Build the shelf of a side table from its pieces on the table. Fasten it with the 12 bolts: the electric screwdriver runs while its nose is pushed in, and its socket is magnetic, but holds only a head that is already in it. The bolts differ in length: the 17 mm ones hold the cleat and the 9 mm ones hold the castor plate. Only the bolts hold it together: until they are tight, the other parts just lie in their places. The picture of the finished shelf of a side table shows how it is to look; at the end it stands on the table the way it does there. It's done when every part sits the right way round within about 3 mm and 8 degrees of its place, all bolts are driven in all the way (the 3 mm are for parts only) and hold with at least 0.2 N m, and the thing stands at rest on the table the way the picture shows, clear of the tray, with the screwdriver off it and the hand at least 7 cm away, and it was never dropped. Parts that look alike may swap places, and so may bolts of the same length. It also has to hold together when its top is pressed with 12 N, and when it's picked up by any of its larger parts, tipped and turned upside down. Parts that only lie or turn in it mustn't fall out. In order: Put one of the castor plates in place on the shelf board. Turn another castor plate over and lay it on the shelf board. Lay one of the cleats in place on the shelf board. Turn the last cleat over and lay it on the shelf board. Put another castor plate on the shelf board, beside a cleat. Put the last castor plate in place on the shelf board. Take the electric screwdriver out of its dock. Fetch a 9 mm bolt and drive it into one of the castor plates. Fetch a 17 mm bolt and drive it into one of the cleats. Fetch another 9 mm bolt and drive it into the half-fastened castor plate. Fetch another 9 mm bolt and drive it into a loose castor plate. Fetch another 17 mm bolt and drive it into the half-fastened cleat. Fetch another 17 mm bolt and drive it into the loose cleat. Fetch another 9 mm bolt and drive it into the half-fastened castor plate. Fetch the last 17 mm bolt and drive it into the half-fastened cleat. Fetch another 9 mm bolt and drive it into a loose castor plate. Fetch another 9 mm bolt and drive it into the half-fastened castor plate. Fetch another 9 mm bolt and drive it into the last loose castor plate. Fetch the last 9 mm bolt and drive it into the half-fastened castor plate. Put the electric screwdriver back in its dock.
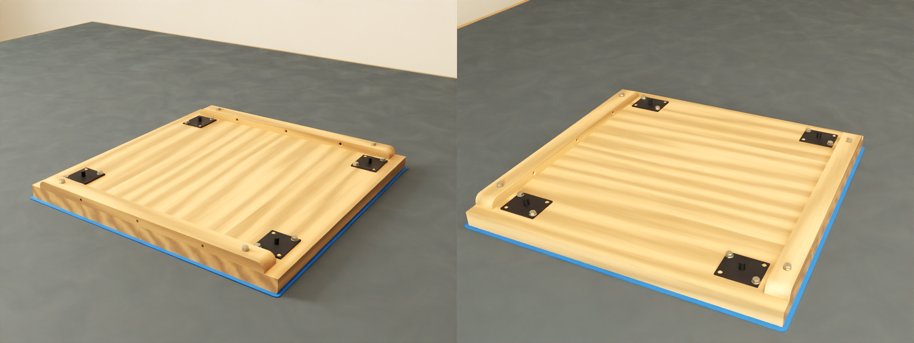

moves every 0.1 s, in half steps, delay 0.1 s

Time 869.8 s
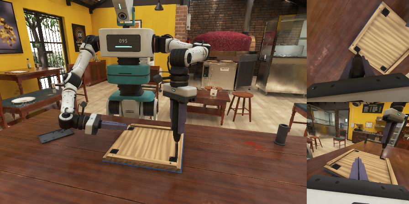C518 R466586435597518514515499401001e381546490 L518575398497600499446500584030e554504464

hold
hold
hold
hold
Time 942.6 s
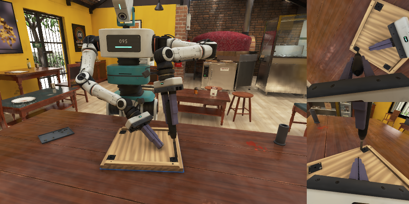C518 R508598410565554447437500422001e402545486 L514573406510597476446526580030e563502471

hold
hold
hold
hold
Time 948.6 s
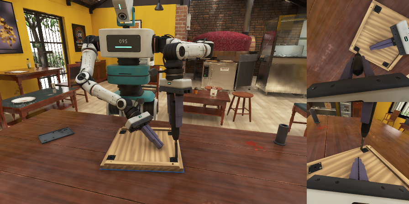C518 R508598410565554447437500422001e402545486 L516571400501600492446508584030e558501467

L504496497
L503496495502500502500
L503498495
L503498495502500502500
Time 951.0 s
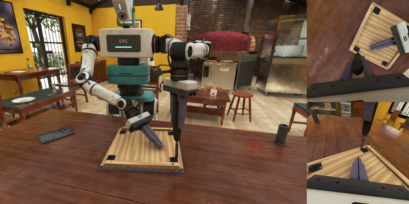C518 R508598410565554447437500422001e402545486 L518570398497600499446500584030e554501464

hold
hold
hold
hold
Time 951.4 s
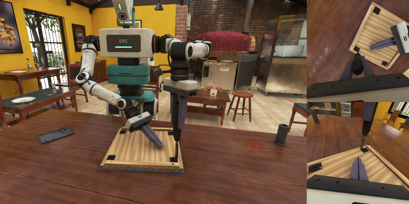C518 R508598410565554447437500422001e402545486 L518570398497600499446499584030e554501464

hold
L502502500
L502500500
hold
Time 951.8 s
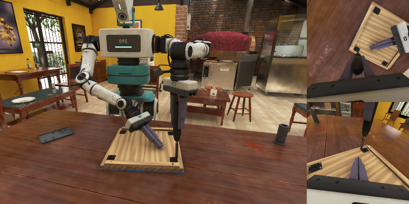C518 R508598410565554447437500422001e402545486 L518570398497600499446499584030e554501464

hold
hold
hold
hold
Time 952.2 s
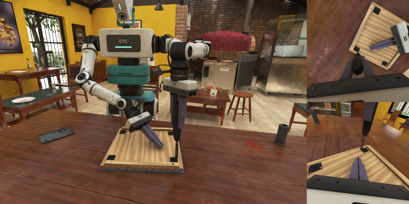C518 R508598410565554447437500422001e402545486 L518570398497600499446499584030e554501464

hold
hold
hold
L504500499
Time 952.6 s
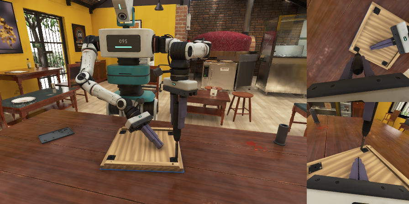C518 R508598410565554447437500422001e402545486 L518570398496600499446499584030e554501464

hold
hold
hold
hold
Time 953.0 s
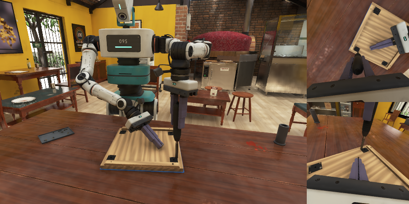C518 R508598410565554447437500422001e402545486 L518570398497600498446499584030e554501464

hold
hold
hold
hold
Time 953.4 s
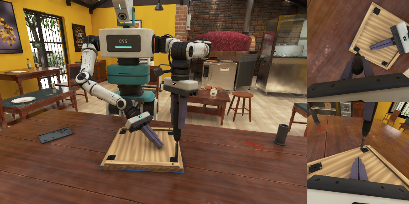C518 R508598410565554447437500422001e402545486 L518570398496600499446499584030e554501464

hold
hold
hold
hold
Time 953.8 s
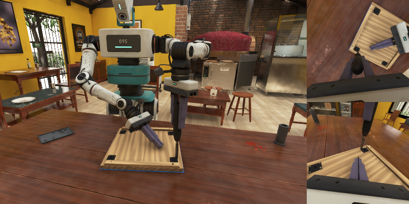C518 R508598410565554447437500422001e402545486 L518570398496600499446499584030e554501464

hold
hold
hold
hold
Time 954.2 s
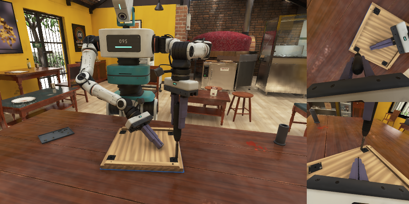C518 R508598410565554447437500422001e402545486 L518570398496600499446499584030e555501465

hold
hold
hold
R500504500
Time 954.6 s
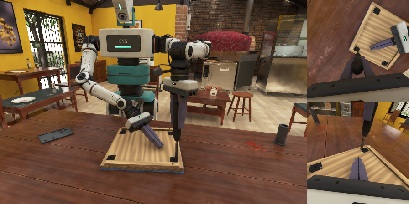C518 R508598410565554447437500422001e402545486 L518570398496600498446499584030e554501464

R500506500
R500510500
R500514500 L502502500
R498518500 L504504499
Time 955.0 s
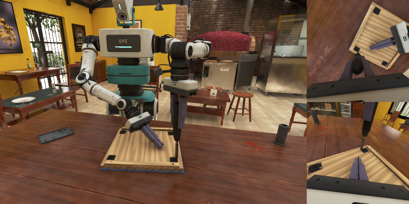C518 R508598410566553447437500422001e402545487 L518570398497600498446500584030e555501465

R498522500 L504506497
R498524500 L502508498
R498524500 L504512497
L504514497
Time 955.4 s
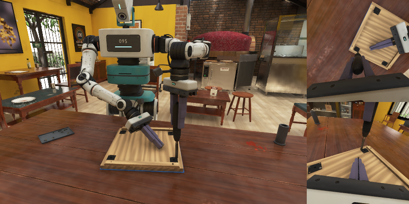C518 R508598410566552446437500422001e402545487 L518570398497600498446499584030e554501464

hold
L502514500
L504512499
hold
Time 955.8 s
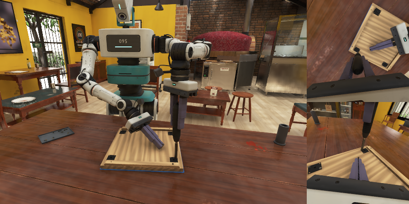C518 R508598410566552446437499422001e402545487 L518571398494600497445499583030e555502465

hold
hold
hold
L500510498
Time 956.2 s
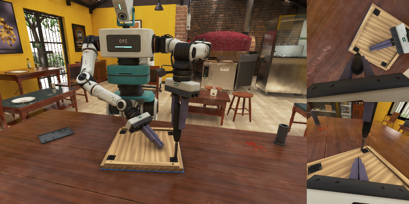C518 R509598410566552446437500422001e402545487 L518571398493600500444496583030e555502465

hold
hold
hold
hold
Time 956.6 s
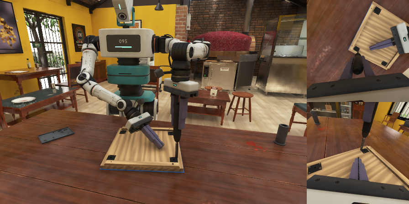C518 R508598410567552446437500422001e402545487 L518571398497600499445499584030e553501464

hold
hold
hold
hold
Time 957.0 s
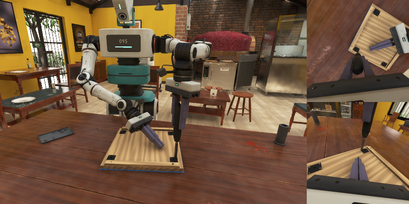C518 R509598410566552446437500422001e402545487 L518571398493600500444496583030e555502465

hold
hold
hold
hold
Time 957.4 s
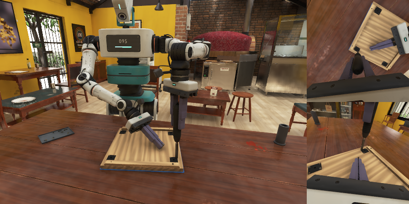C518 R509598410566552446437500422001e403545487 L518571398497600498444500583030e554502464

hold
hold
hold
hold
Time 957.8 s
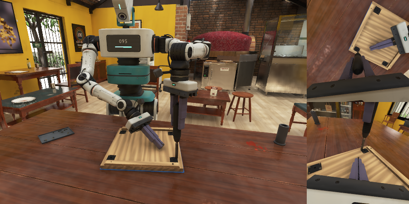C518 R509598410566552446437500422001e402545487 L518571398497600498446500584030e554502464

hold
hold
hold
hold
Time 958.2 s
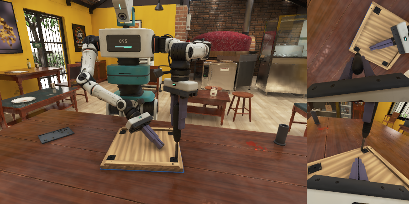C518 R509598410566552446437500422001e402545487 L518571398497600498446500584030e554502464

hold
hold
hold
hold
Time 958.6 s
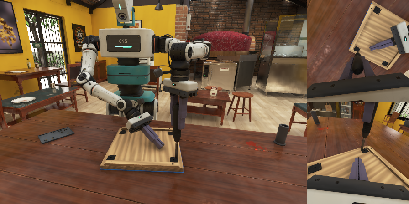C518 R509598410566552446437500422001e402545487 L518571398497600498446500584030e554502464

hold
hold
hold
hold
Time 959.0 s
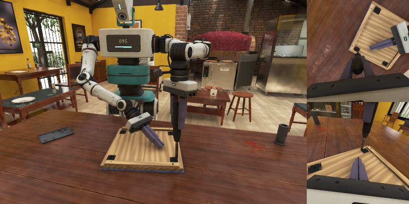C518 R509598410566552446437500422001e402545487 L518571398497600498446500584030e554502464

hold
hold
hold
hold
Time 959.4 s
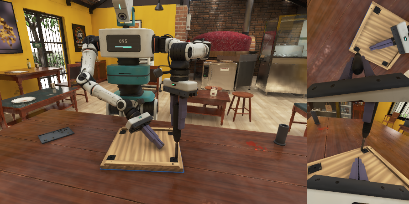C518 R509598410566552446437500422001e402545487 L518571398497600498446500584030e554502464

hold
hold
hold
hold
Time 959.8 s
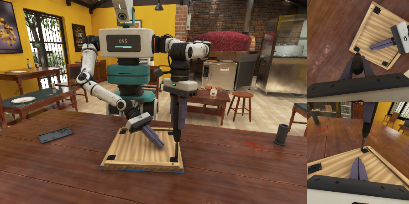C518 R509598410566552446437500422001e402545487 L518571398497600498446500584030e554502465

hold
hold
hold
hold
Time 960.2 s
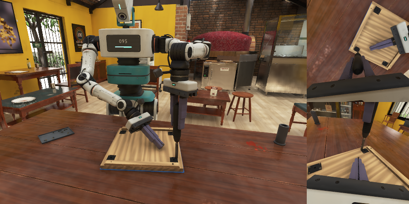C518 R509598410566552446437500422001e402545487 L518571398497600498446500584030e554502464

hold
hold
hold
hold
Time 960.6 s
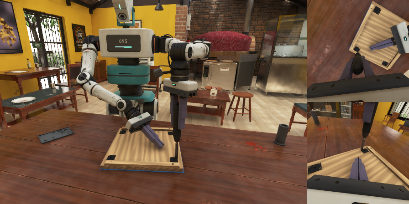C518 R509598410566552446437500422001e402545487 L518571398497600498446500584030e554502464

hold
hold
hold
hold
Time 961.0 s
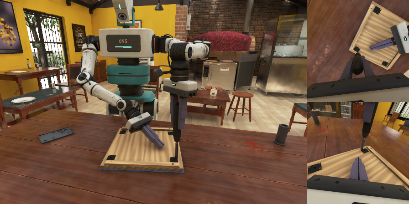C518 R509598410566552446437500422001e402545487 L518571398497600498446500584030e554502464

hold
hold
hold
hold
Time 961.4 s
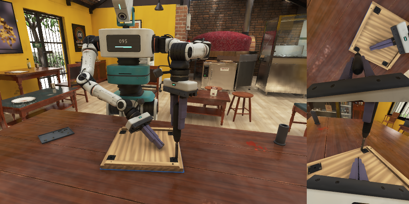C518 R509598410566552446437500422001e402545487 L518571398497600498446500584030e554502464

hold
hold
hold
R496526501 L502508498
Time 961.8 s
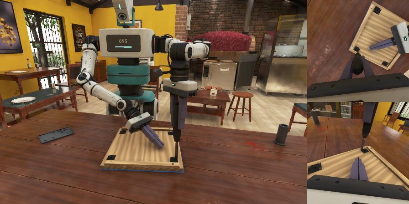C518 R509598410566552446437500422001e402545487 L518571398497600498446500584030e554502465

hold
R494528501 L502506498
R494530501 L501504496
R494532501 L501502496
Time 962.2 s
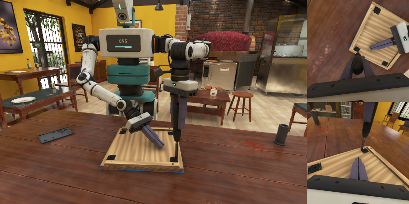C518 R509598410567552446437500422001e402545487 L518570398497600498446500584030e555501465

R494534501 L503500495
R494536501 L503498493
R494538501 L503496493
L501494494
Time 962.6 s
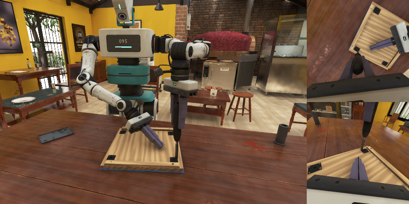C518 R509598410567551446437500422001e402546487 L518570398497600499446499584030e554501464

R494540501 L503492495
hold
hold
hold
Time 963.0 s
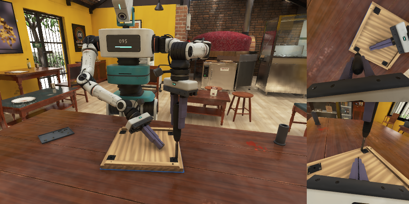C518 R509598410567551446438500422001e403545487 L518570398497600498446500584030e554501464

hold
hold
hold
hold
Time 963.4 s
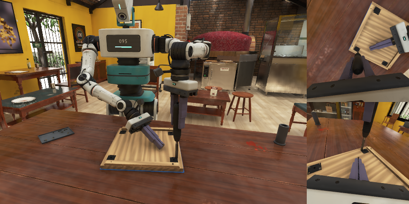C518 R509598410567551446438500422001e403546487 L518570398496600498446500584030e554501464

hold
L503492493502500500500
L505492493
L505492495502500502500
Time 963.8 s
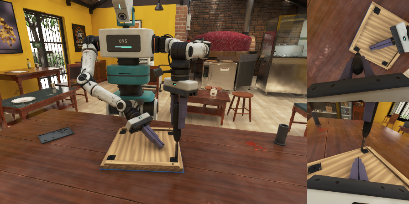C518 R509598409567550446438500422001e403546487 L518570398497600499446499584030e554501464

L507492493
L507490493504500501500
L506492491
L506492491504500501500
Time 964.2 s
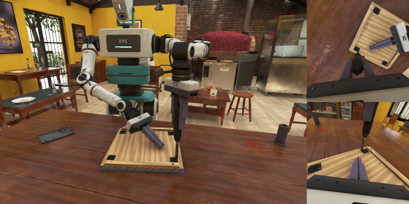C518 R509598409567550446438500422001e403546487 L518570397496600500446498584030e554501464

L506492491505500503500
L507490493
L507490493
hold
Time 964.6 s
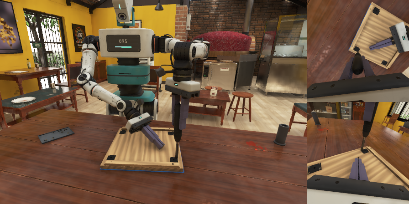C518 R509598409567550446438500422001e403546487 L519570397495600501447496585030e553501464

L507490493504498501500
hold
hold
hold
